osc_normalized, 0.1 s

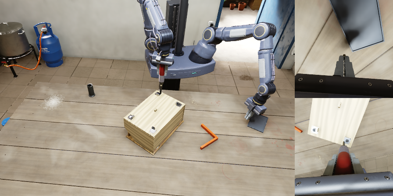R 331 -209 314, -1 0 -100, -42 -91 0, 31. L 529 300 59, 1 -18 -98, 96 29 -4, 2. Base. Camera 1309 -475 1033, -73 14 -67, 18 98 1

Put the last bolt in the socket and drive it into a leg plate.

[0.001, -0.002, -0.002, 0.000, 0.000, 0.000, 0.61, -0.012, -0.079, 0.022, -0.082, 0.040, 0.178, 1.00, 0.000, 0.000, 0.000]
